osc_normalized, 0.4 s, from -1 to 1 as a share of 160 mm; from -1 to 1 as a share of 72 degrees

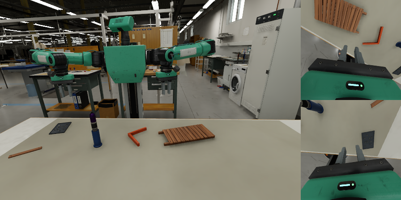R 506 -304 266, 0 0 -100, 21 -98 0, 32. L 504 297 268, 0 0 -100, 38 -93 0, 24. Base. Camera 1334 240 515, -94 -4 -33, -3 100 -4

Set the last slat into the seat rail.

[0.000, -0.004, -0.001, 0.000, 0.000, 0.000, 0.42, 0.000, -0.004, 0.001, 0.000, 0.000, 0.000, 0.57, -0.041, -0.396, -0.045]
